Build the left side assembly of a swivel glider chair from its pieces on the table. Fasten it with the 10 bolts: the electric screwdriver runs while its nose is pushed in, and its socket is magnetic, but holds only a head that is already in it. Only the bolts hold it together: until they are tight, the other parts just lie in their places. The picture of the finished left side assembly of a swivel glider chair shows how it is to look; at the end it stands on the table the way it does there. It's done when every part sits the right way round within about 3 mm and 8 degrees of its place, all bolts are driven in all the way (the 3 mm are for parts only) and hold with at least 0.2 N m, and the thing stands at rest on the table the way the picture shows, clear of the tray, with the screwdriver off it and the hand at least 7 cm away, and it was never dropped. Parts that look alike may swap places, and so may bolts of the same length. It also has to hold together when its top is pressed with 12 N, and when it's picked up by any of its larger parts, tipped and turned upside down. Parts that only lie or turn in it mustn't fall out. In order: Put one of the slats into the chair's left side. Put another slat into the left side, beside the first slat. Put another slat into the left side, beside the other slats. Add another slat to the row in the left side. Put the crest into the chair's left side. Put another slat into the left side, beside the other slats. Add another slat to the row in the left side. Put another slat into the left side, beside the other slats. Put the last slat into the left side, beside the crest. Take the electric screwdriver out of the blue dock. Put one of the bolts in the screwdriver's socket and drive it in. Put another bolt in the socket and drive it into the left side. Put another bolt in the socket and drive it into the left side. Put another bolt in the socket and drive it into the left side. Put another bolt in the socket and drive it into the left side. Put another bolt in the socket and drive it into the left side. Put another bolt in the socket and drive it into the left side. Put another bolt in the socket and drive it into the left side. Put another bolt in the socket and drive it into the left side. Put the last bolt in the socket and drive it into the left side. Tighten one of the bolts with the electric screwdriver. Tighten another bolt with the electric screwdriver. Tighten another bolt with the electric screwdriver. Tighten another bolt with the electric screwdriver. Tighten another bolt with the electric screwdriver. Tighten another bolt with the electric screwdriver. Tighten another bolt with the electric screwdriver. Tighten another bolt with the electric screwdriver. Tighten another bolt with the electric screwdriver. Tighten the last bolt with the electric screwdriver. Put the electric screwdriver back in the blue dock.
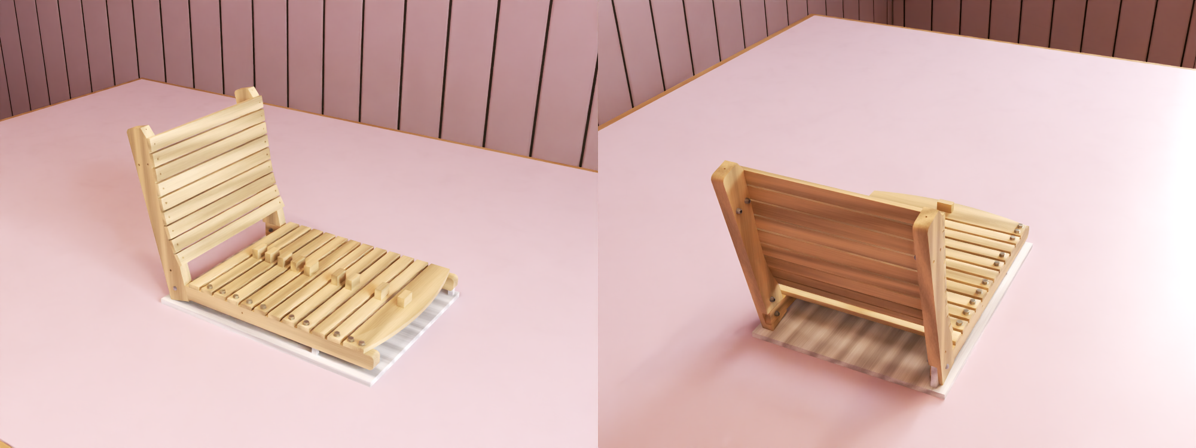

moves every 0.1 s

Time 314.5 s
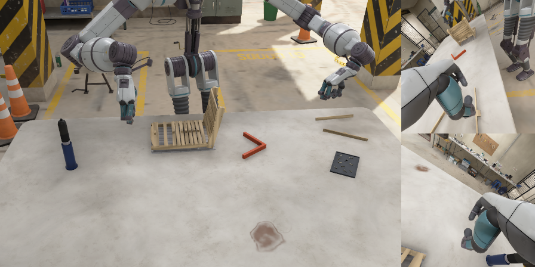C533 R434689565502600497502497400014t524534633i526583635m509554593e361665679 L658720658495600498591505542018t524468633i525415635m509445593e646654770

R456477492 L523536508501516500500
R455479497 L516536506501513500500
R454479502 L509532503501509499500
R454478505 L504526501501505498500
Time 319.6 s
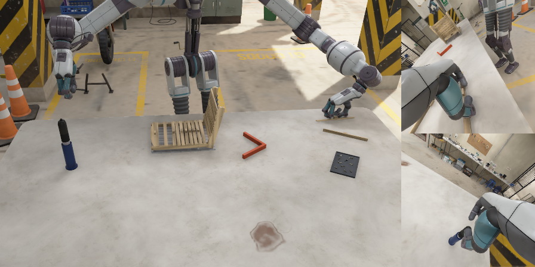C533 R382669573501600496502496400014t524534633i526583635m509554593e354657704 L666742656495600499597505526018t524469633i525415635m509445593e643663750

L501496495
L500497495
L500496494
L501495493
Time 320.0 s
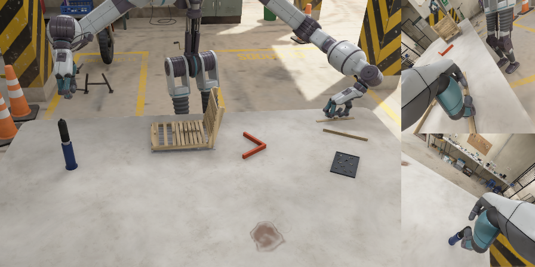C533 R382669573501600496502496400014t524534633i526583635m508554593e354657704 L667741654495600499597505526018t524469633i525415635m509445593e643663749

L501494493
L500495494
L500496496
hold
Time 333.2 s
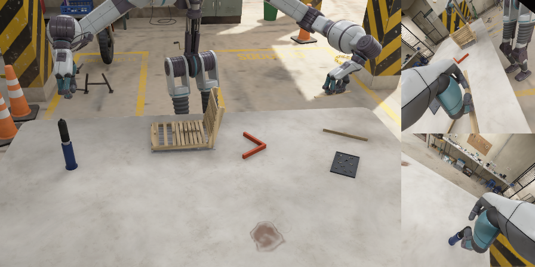C533 R382668573502600496502495400014t524534633i526583635m509554593e354657704 L656707649496600499592504540005t524461633i527427635m509444579e649653761

L466464493500491501500
L465463492499491501500
L462465491499491501500
L459468490500491501500
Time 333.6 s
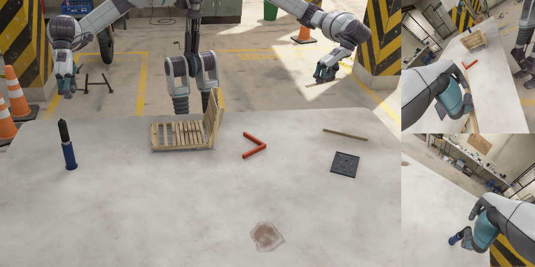C533 R382669573502600496502496400014t524534633i526583635m509554593e354657704 L639689646497600498585504553005t524461633i527427635m509444579e650650765

L456471489500491501500
L452476489499490501500
L450482489499490501500
L450486488499490501500
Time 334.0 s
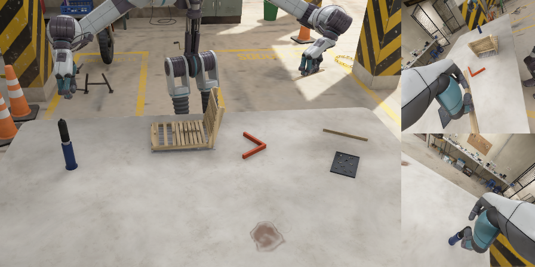C533 R382669573501600496502496400014t524534633i526583635m509554593e354657704 L619678641497600498576503564005t524461633i527427635m509444579e650651764

L450488488499490501500
L448492489499490501500
L448494489499490501500
L449496490499490501500
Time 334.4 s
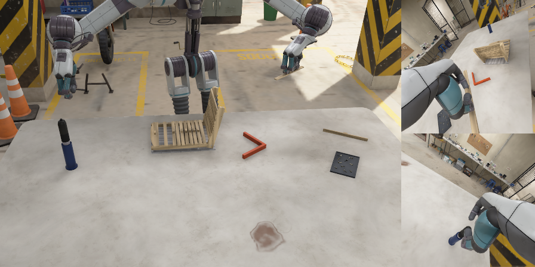C533 R382669573501600496502496400014t524534633i526583635m509554593e354657704 L600674637497600497567504574005t524461633i527427635m509444579e647657758

L449498490499490501500
L448501489500489500500i501504499e480530471
L447501489500489500500
L448499489499490500500
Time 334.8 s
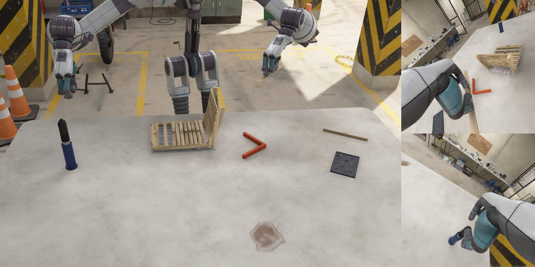C533 R382669573501600496502496400014t524534633i526583635m509554593e354657704 L574674632497600497552504585005t524461633i527427636m509444579e639669745

L448498490499490500500
L447499491500489500500
L447499492500490500500e462529458
L448499491499490500500
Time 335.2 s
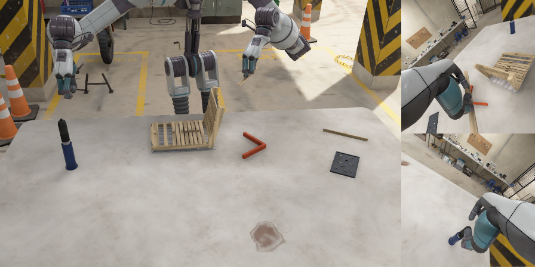C533 R382668573501600496502496400014t524534633i526583635m509554593e354657704 L554674628497600497540504592005t524461633i527427636m509444579e625681728

L448501490499490499500i500504498
L448505489500490499500
L448509489500490500500t501496499
L449511489500490500500
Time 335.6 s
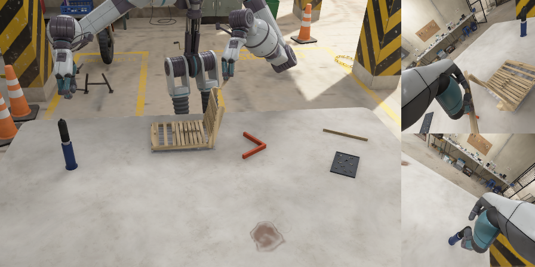C533 R382669573501600496502496400014t524534633i526583635m509554593e354657704 L529676623498600496523504597005t524461633i527427636m509444579e605690712

L450514490500491499500
L451517490499491499500
L452521490499491500500
L453524490500491500500
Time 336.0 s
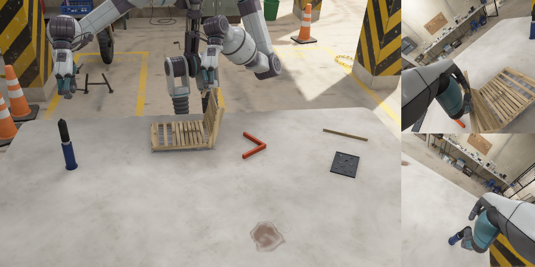C533 R382669573501600496502496400014t524534633i526583635m509554593e354657704 L508683619499600496509504600005t524461633i527427636m509444579e585697704

L455529491500492500500
L458532492499492500500e467509500
L462536494499492500500
L465538495499492500500
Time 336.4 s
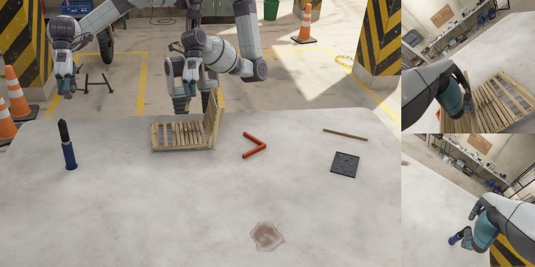C533 R382669573501600496502496400014t524534633i526583635m508554593e354657704 L489696615500600496496504600005t524461633i527427636m509444579e569701703

L467540495500493500500
L469543494500494500500e477505508
L472543494499494500500
L477542495499495500500
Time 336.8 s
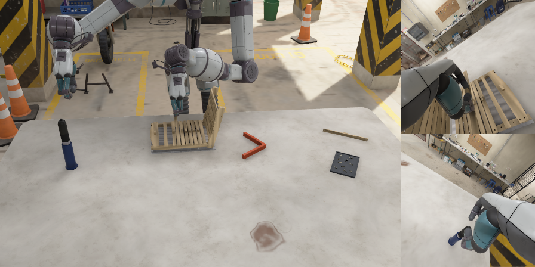C533 R382668573501600496502496400014t524534633i526583635m509554593e354657704 L475713613501600496485504599005t524461633i527427636m509444579e557703706

L483539497500496500500
L490534498500497501500e494503507
L495527498
L499521499
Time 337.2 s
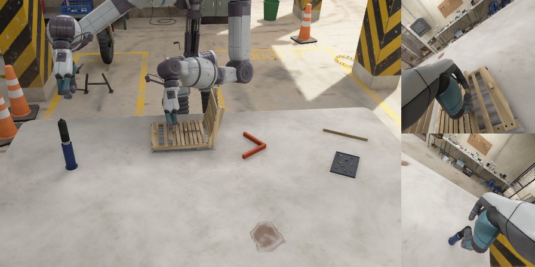C533 R382669573501600496502496400014t524534633i526583635m508554593e354657704 L470727612501600496481504598005t524461633i527427636m509444579e553705709

L501514500
L501509500500500500500
L501505499
hold
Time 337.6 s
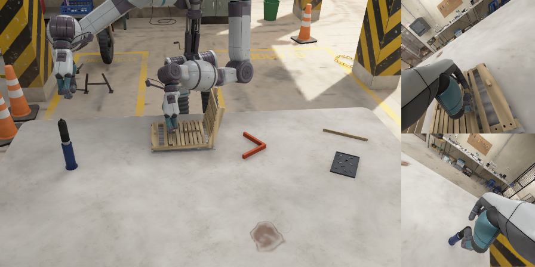C533 R382669573502600496502496400014t524534633i526583635m508554593e354657704 L470732611501600496481504598005t524461633i527427636m509444579e553705710

L501502499
hold
hold
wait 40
L499501499
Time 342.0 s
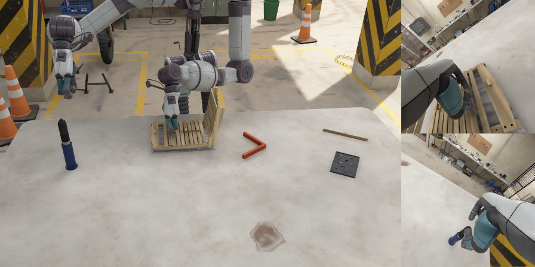C533 R382669573502600496502496400014t524534633i526583635m509554593e354657704 L470732611501600496481504598005t524461633i527427636m509444579e553705710

L498502499
hold
L500501500
L500502500
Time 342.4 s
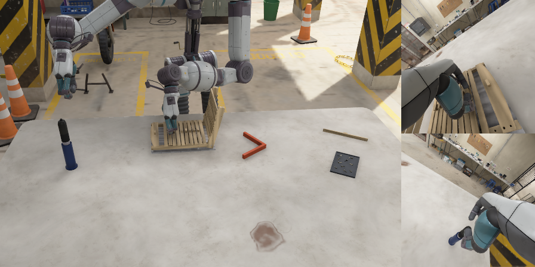C533 R382669573502600496502496400014t524534633i526583635m509554593e354657704 L470733611501600496481504598005t524461633i527427636m509444579e553705710

L499502499
L499502499
L500502499
L501503500
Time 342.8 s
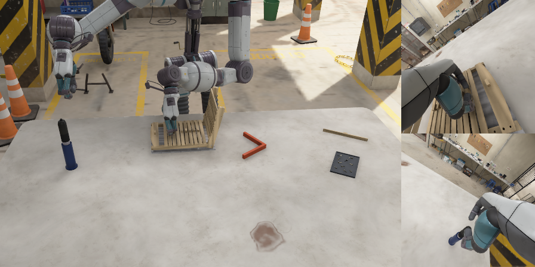C533 R382669573502600496502496400014t524534633i526583635m509554593e354657704 L470734611501600496481504598005t524461633i527427636m509444579e552705710

hold
L500501501
hold
L500501500
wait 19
Lt500498499i500502499
Lt500501500i500501500
Li500499500
Lt500501500
Lt500501500i500498500
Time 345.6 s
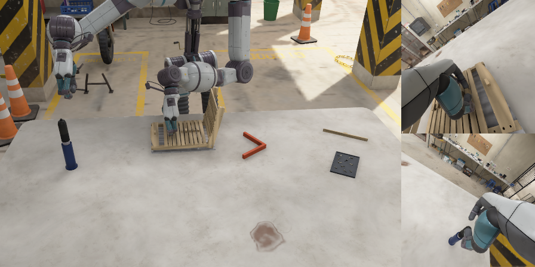C533 R382669573502600496502496400014t524534633i526583635m509554593e354657704 L470734611501600496481504598007t524463633i527426635m509444579e553705710

Lt500502500
Lt500503500i499496500
Lt500503500
Lt500503500i499497500
Lt500503500i499497500
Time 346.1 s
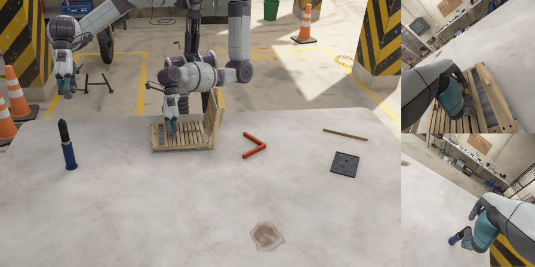C533 R382669573502600496502496400014t524534633i526583635m508554593e354657704 L470734611501600496481504598012t524465633i526423635m509444579e553705710

L500500500t501506500i499492500m500501506
L501499500i499492500m500502509
L501498500t500503501m500502509
L500498499t499498501i500501500m500500507
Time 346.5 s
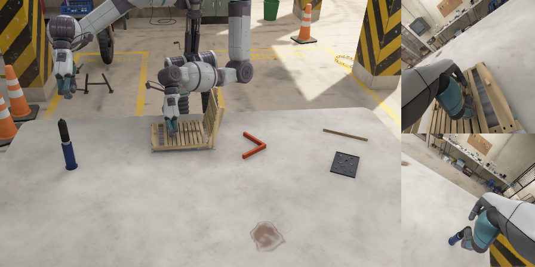C533 R382669573502600496502496400014t524534633i526583635m509554593e354657704 L470734611501600496481504598020t525471633i525414635m509446588e553705710

L499497499t499496500m500499505
L499496500
L500494500i500501500
L500493500t500499500m500500501e502498496
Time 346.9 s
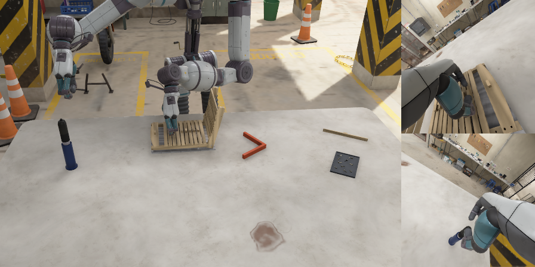C533 R382669573502600496502496400014t524534633i526583635m508554593e354657704 L470732611501600496481504598015t524467633i526417635m509445592e552705710

L500495500
hold
hold
L500500500
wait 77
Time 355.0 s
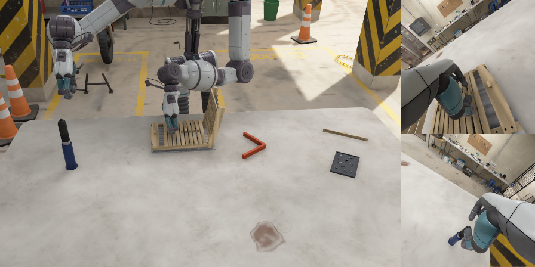C533 R382669573502600496502496400014t524534633i526583635m509554593e354657704 L470731610501600496481504598015t524466633i526417635m509445593e553705709

L500497500t500502500i500498500
L501487499500501500500
L503475499500503500500i500499500
L509464500500505500500
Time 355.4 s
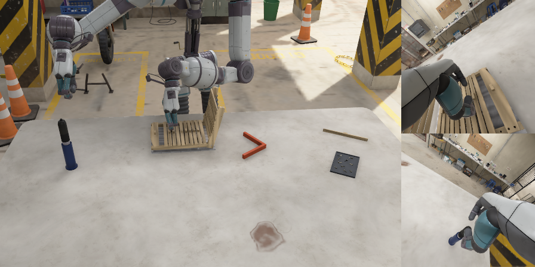C533 R382669573502600496502496400014t524534633i526583635m508554593e354657704 L471723610501600496484504599017t524468633i526415635m509445593e553704708

L517459501500507499500e518495487
L525457502500509499500
L530457503500509500500
L532457503501510500500e530491488
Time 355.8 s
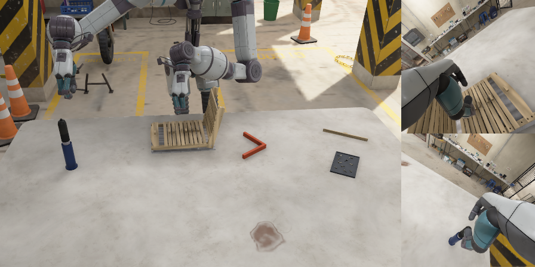C533 R382669573502600496502496400014t524534633i526583635m509554593e354657704 L482705611500600495497505600017t524468633i526415635m509445593e563702703

L533459503501511499500
L536461503500511499500
L538464504500512499500
L542466503501512499500e542485492
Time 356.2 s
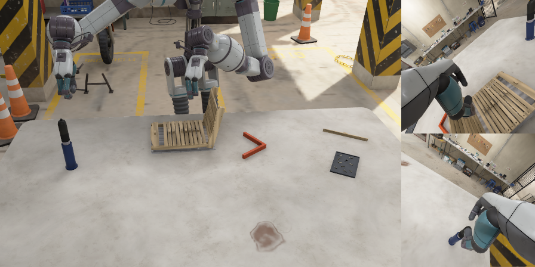C533 R382669573502600496502496400014t524534633i526583635m509554593e354657704 L497688613501600494514506599017t524468633i526415635m509445593e577697699

L545469502501513499500e558474488
L549474502501513499500e566469492
L551478502501513500500
L553483502501514500500
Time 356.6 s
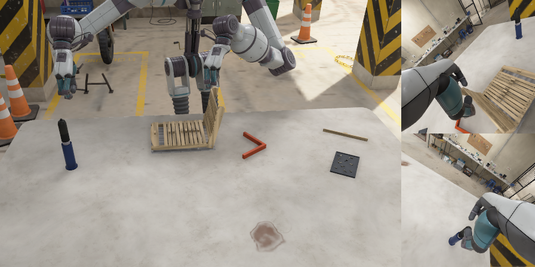C533 R382669573502600496502496400014t524534633i526583635m509554593e354657704 L515679614502600494531505595017t524468633i526415635m509445593e602687698

L554486503500514500500
L554489504500514500500
L553493504500514500500
L553496503500514500500
